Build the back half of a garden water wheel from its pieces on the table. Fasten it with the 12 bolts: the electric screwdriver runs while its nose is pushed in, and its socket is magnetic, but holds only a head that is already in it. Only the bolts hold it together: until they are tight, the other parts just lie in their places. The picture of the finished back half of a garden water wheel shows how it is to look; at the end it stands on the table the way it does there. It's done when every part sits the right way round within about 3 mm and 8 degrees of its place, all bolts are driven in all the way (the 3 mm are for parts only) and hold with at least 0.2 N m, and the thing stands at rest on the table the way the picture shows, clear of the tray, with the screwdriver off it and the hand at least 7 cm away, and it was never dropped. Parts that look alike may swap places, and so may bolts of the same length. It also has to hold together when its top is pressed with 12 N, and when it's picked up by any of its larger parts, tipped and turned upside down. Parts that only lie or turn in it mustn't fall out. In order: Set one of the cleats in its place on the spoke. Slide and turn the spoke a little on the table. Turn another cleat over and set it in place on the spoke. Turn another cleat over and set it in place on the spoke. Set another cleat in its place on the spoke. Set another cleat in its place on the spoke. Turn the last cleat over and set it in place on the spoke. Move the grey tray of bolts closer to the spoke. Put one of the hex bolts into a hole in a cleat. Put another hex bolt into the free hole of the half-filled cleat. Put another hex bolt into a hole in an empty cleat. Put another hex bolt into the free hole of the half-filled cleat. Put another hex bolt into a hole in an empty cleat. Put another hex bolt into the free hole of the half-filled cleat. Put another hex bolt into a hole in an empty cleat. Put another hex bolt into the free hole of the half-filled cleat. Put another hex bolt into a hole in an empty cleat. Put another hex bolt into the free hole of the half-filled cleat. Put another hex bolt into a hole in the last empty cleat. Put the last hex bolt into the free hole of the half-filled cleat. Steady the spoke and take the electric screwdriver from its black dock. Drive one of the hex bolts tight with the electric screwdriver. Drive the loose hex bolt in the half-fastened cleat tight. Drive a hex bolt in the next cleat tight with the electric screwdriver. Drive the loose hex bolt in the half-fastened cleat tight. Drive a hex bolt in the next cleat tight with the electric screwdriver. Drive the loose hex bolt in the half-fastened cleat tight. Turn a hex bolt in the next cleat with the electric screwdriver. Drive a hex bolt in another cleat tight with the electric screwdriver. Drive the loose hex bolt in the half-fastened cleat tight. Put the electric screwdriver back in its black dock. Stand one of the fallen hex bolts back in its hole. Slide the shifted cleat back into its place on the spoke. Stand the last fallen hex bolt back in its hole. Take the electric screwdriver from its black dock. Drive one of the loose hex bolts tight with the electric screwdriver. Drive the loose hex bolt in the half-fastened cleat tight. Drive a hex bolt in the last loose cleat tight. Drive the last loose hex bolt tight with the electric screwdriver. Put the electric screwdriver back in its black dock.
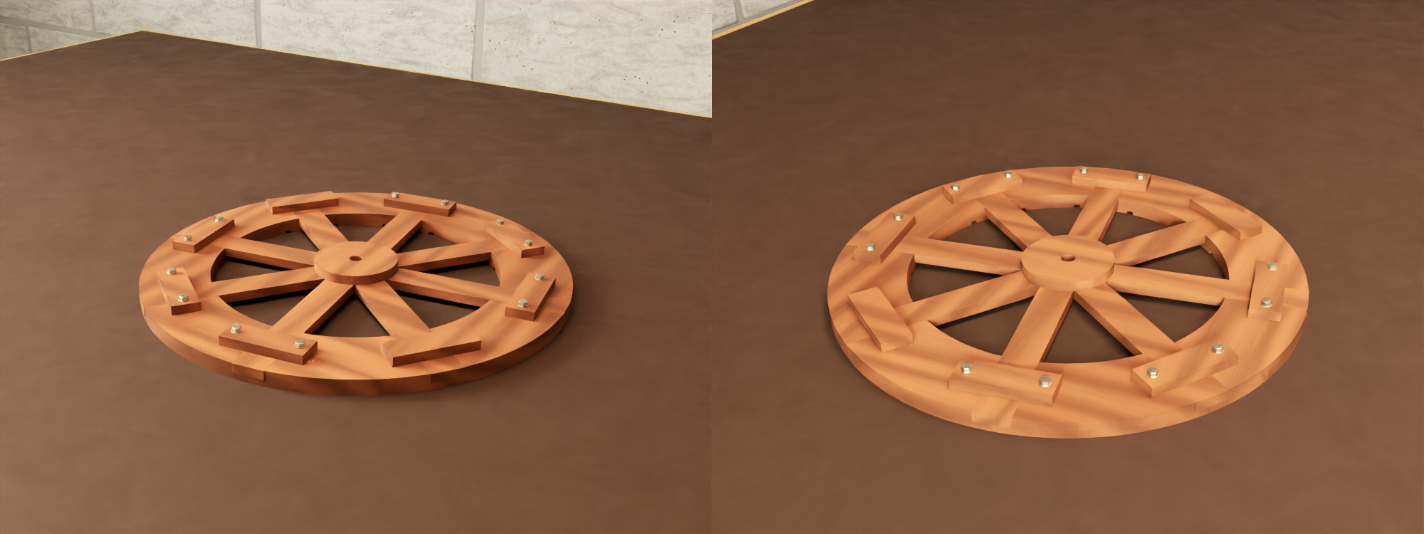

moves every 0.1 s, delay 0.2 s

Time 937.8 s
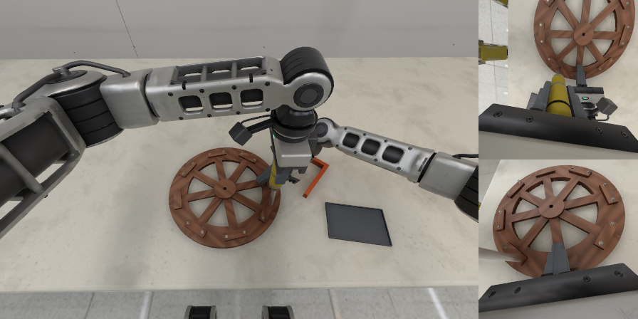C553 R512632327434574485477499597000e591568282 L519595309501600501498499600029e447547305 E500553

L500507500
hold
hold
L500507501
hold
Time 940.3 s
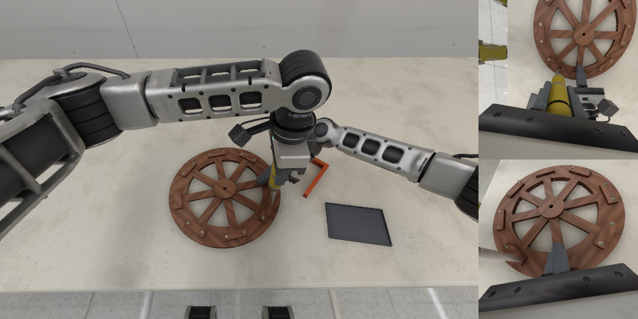C553 R512632327434574485477499597000e591568282 L519596309501600501498499600029e447547305 E500553

hold
hold
hold
hold
hold
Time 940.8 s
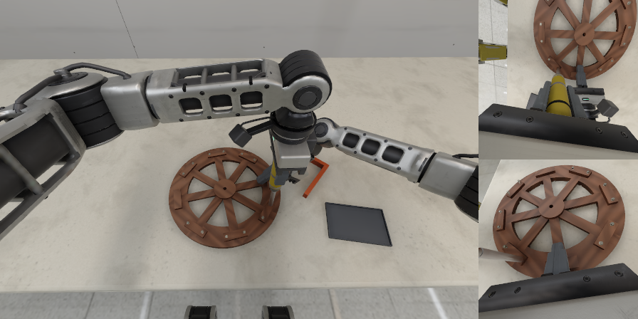C553 R512632327434574485477499597000e591568282 L519596310500600501497499600029e447547304 E500553

hold
hold
hold
hold
hold
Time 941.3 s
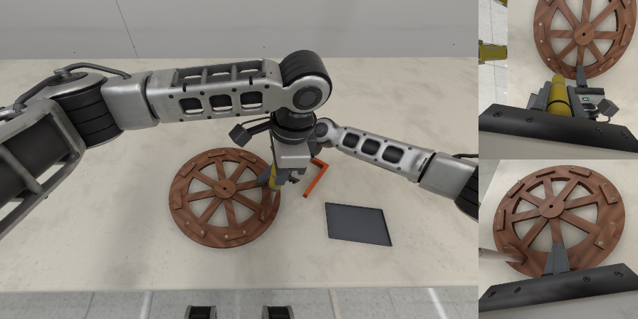C553 R512632327434574485477499597000e591568282 L519596309500600501497499600029e447547305 E500553

hold
hold
hold
hold
hold
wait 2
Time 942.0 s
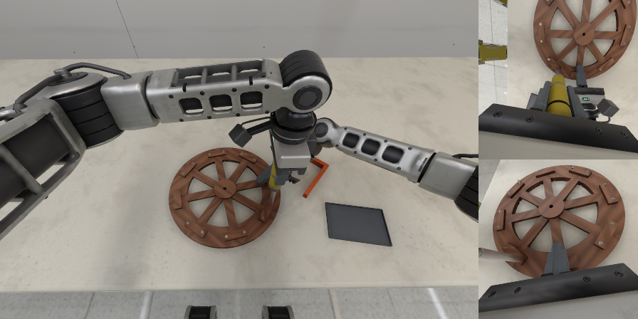C553 R512632327434574485477499597000e591568282 L519596309500600501497499600029e447547305 E500553

hold
hold
hold
hold
hold
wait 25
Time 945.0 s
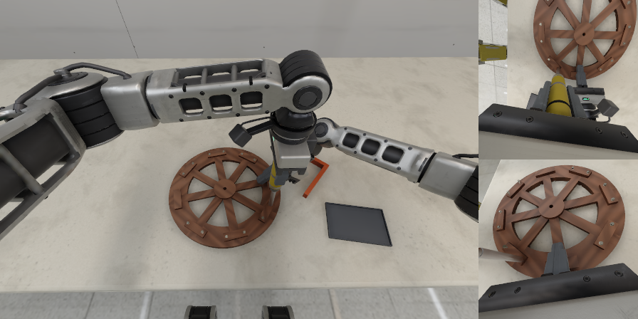C553 R512632327434574485477499597000e591568282 L519596309500600501498499600029e447547305 E500553

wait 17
L500506501
L499505501
L499503501
L499501501
L499500500
L499499501
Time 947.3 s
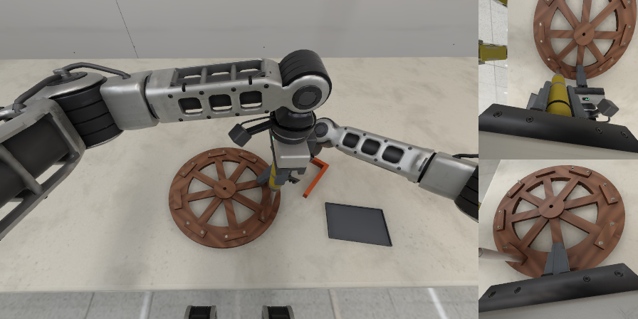C553 R512632327434574485477499597000e591568282 L519595309501600501498499600029e447547305 E500553

L499498501
L499496501
L499491500
L499488499
L499488496e499491503
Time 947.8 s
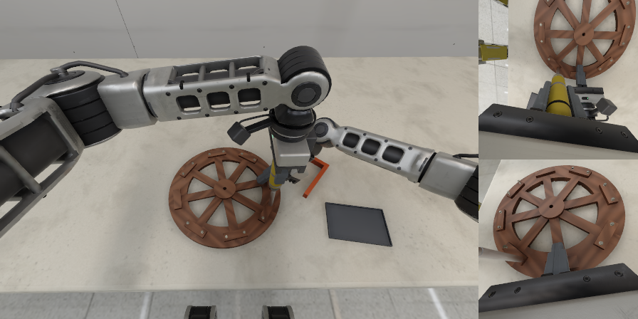C553 R512632327434573485477499597000e591568282 L518594309501600500497500600029e446546305 E500553

L496489492
L493490489
L492492486
L492497485
L492501487
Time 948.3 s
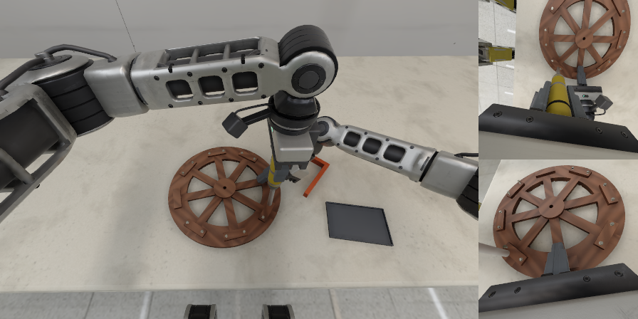C553 R512631327434573485477499597000e591567282 L516586305501600501497499600029e444542306 E500553

L494502492
L497501496
hold
hold
L500500501
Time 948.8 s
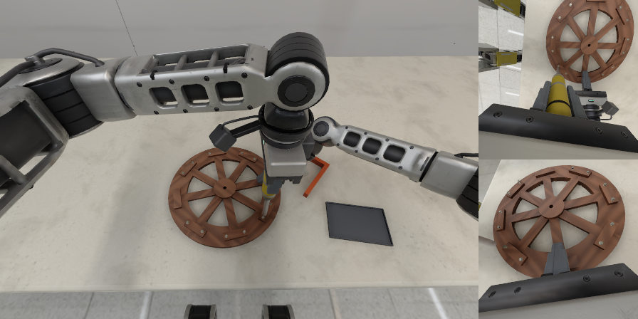C553 R512631327434573485477499597000e591567282 L513587299500600500497500600029e442544305 E500553

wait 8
L500501501
L500503501
L500505501
L500505502
L500505502
L500505502
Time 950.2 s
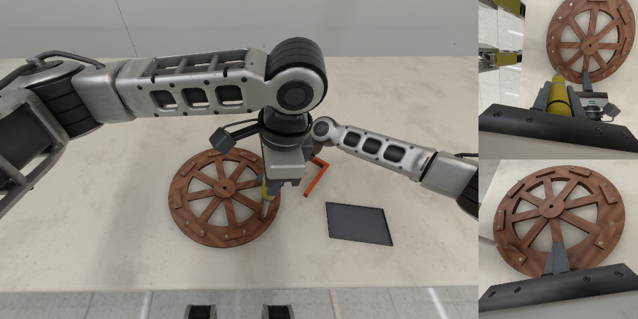C553 R512631327434573485477499597000e591567282 L513588299500600500497500600029e442545305 E500553

L500506502
L500505502
L500504501
L500504500
L500505500
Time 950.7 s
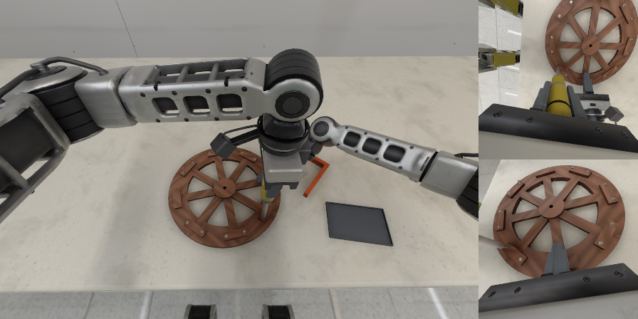C553 R512631327434573485477499597000e591567282 L513591300501600500497500600029e441546305 E500553

L500505500
L500507501
L500508501
L500508501
L500507501
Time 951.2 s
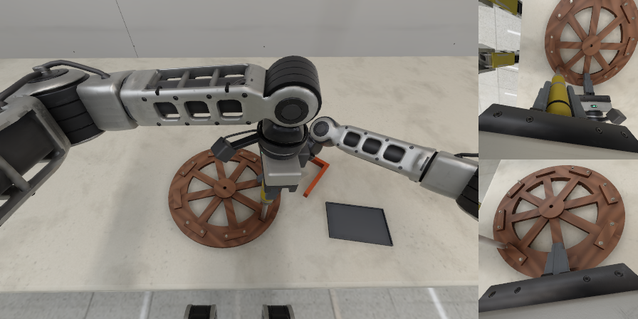C553 R512631327434573485477499597000e591568282 L513593300500600500497500600029e441547305 E500553

L500507501
hold
hold
hold
L500507501
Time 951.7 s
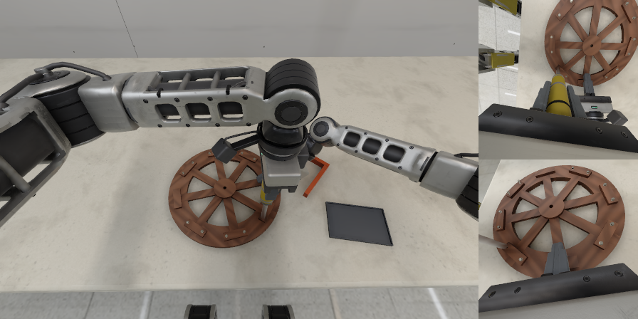C553 R512631327434574485477499597000e591568282 L513594300500600501497499600029e441547305 E500553

hold
hold
hold
hold
hold
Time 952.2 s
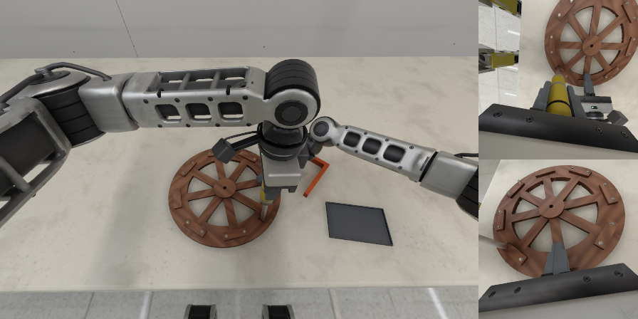C553 R512631327434574485477499597000e591568282 L513594300500600500497500600029e441547305 E500553

hold
L499507501
hold
hold
L500506501
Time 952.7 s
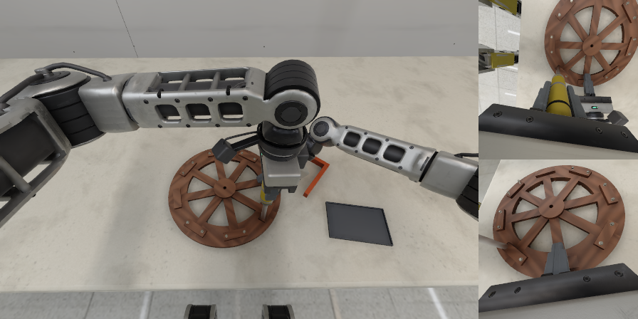C553 R512631327434574485477499597000e591568282 L513594300500600500497500600029e441547305 E500553

hold
L500507501
hold
L500507500
hold
